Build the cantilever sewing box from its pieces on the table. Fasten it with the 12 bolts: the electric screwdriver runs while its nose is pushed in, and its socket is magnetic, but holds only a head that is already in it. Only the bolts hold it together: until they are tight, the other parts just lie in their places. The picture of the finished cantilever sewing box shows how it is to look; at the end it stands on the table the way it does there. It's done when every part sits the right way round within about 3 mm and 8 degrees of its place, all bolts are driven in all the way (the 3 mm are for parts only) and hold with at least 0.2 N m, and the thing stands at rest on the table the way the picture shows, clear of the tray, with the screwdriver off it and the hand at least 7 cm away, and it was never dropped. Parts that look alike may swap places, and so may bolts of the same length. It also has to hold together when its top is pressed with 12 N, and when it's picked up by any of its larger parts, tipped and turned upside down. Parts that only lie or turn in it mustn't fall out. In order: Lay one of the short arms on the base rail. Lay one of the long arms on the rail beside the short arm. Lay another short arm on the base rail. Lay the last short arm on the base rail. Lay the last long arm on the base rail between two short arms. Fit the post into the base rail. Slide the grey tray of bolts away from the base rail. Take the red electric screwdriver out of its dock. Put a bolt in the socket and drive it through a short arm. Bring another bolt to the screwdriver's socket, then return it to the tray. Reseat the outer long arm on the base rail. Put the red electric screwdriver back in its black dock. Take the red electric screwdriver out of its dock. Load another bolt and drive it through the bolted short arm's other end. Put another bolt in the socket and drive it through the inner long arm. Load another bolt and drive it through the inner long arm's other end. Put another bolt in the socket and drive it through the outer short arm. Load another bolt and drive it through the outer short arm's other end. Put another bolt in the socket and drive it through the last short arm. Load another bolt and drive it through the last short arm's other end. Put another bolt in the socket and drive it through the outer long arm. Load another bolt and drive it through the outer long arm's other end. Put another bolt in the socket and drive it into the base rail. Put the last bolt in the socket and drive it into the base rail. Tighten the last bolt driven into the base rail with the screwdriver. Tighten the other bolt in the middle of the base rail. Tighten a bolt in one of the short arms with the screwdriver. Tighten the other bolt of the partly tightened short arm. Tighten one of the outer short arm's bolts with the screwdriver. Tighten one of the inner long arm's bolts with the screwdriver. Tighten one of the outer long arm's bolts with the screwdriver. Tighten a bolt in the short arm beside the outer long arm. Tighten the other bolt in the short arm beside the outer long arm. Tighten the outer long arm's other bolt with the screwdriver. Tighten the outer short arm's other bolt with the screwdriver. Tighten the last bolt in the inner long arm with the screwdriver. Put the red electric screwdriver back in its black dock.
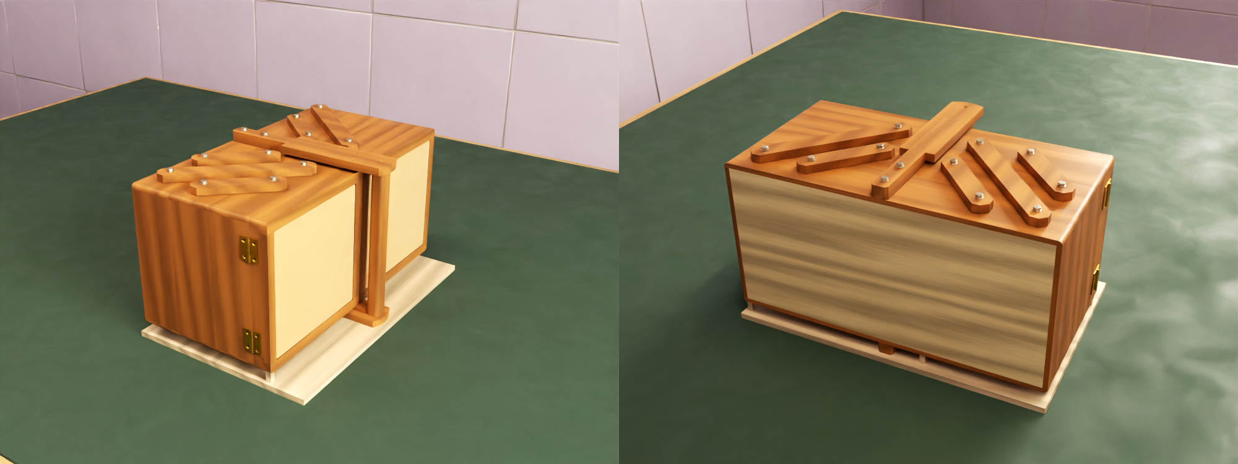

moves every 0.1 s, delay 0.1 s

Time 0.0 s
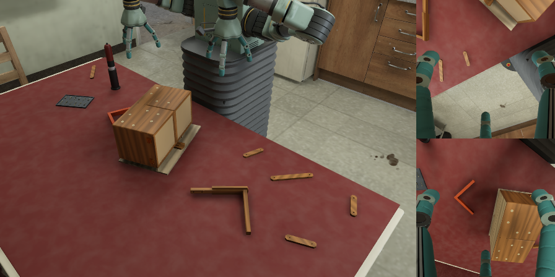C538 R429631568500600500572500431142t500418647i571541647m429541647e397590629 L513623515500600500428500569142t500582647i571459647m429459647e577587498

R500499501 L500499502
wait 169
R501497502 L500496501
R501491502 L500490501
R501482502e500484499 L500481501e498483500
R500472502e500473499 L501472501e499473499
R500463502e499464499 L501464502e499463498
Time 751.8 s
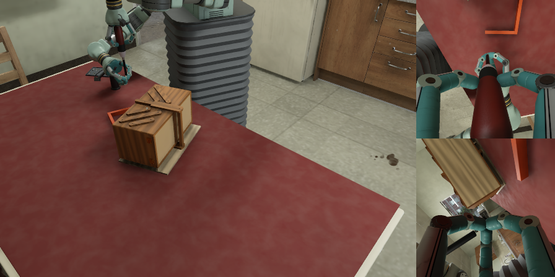C538 R408678587568527431552549570000t500493633i507504633m494505633e402649688 L409637589502600499445500417027t500526632i517491631m483492631e457576540

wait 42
L501498501
L500498500
hold
L500498500
hold
hold
hold
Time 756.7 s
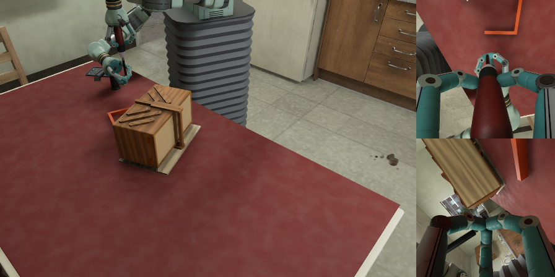C538 R408678587568527431552549570000t500493633i507504633m494505633e402649688 L408637588502600499445500417027t500526632i517491631m483492631e458576540

hold
hold
hold
hold
hold
hold
hold
hold
hold
hold
hold
hold
hold
Lm516512484
hold
hold
Lm516512485
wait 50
Rm505495497
hold
hold
Ri492495493m504495497
hold
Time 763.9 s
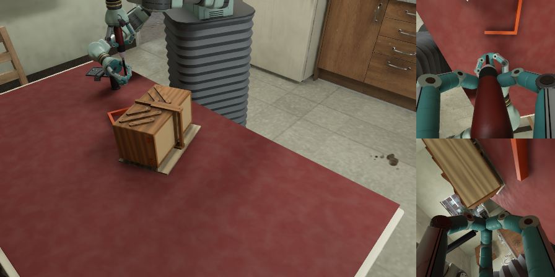C538 R408678587568527431552549570000t500493633i507504634m494504633e402649688 L408637588502600499445500417027t500526632i517491631m483492631e458576540

hold
Rt500506495i494497495m503497498
Rt500505496i495497496
hold
hold
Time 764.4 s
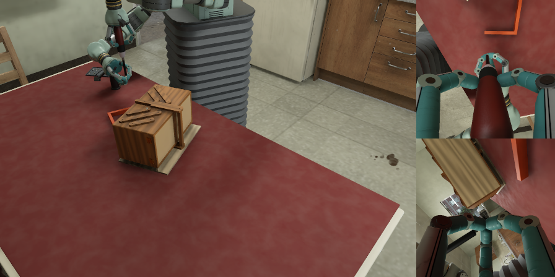C538 R408678587568527431552549570000t500493633i507504633m494504633e402649688 L408637588502600499445500417027t500526632i517491631m483492631e458576540

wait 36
Rm503498498
hold
hold
hold
hold
hold
hold
hold
hold
hold
hold
hold
hold
hold
hold
hold
hold
hold
hold
Lm515512485
hold
hold
hold
hold
hold
hold
hold
hold
hold
hold
hold
hold
hold
hold
hold
hold
hold
hold
hold
hold
L501499501
hold
L501500501
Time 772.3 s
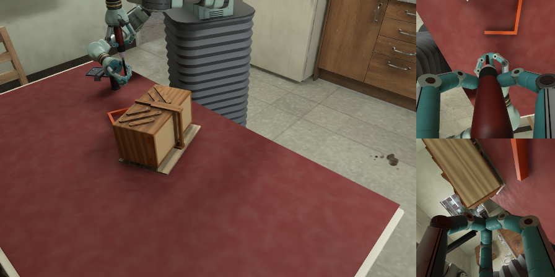C538 R408678587568527431552549570000t500493633i507504633m494505633e402649688 L408637588502600499445500417027t500526632i517491631m483492631e458576540

L501500501
L500500501500495500500
L500500501500489500500
L500499502500495500500m515512486
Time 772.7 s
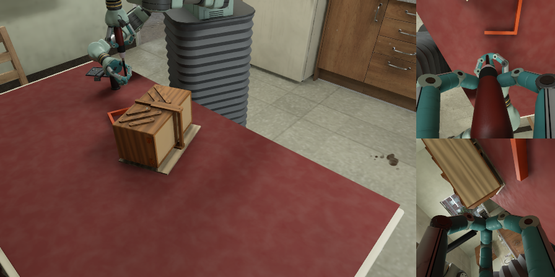C538 R408678587568527431552549570000t500493633i507504633m494505633e402649688 L408638588502600499445500416027t500526632i517491631m483492631e458576540

L501499502500511500500
L501499502500516500500
L501499502500508500500
L501499502500498500500
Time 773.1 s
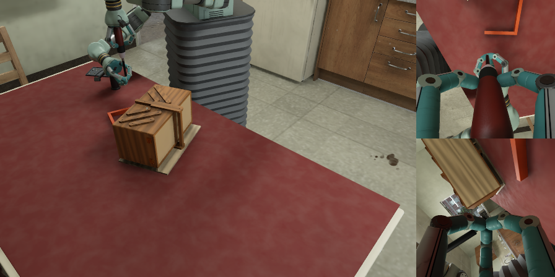C538 R408678587568527431552549570000t500493633i507504633m494505633e402649688 L408638588502600499443501418027t500526632i517491631m483492631e457576540

Rm504497497
Rt500506495i493496495m505496497 Lt500484491
Rt500505495i494497495m504497497
Rt500504496i495497496m503497498
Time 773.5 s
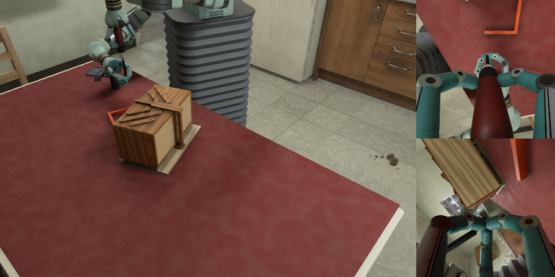C538 R408678587568527431552549570000t500493633i507504633m494505633e402649688 L408638588502600499444501417027t500526632i517491631m483492631e457576540

hold
hold
hold
hold
hold
hold
hold
Ri495498497
hold
hold
hold
hold
hold
hold
hold
Rm503496497
hold
hold
hold
hold
hold
hold
hold
hold
hold
hold
hold
hold
hold
hold
hold
hold
hold
hold
hold
hold
hold
hold
Rm503495497
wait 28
Rm503495496
hold
hold
hold
hold
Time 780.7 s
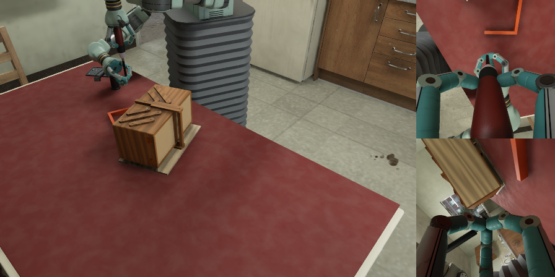C538 R408678587568527431552549570000t500493632i507505633m494505633e402649688 L408638588502600499445501417027t500526632i517491631m483492631e457576540

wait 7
L501497501
L501494502
L502486501
L505478499502501501500
Ri496499498 L513474493506504501500
L523475485511508501500
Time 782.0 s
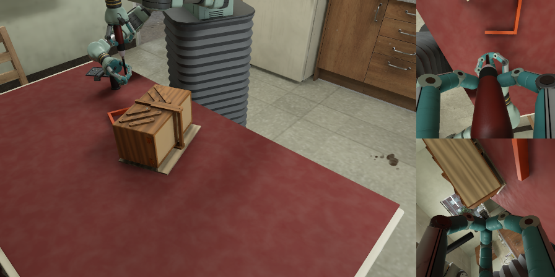C538 R408677587568527431552549570000t500493632i507504633m493504633e402649688 L409635588502600500444501417027t500526632i517491631m483492631e458575540

L535477476514511502500
L543477468516513503500
L548475463515512505500
L551474460513511505500
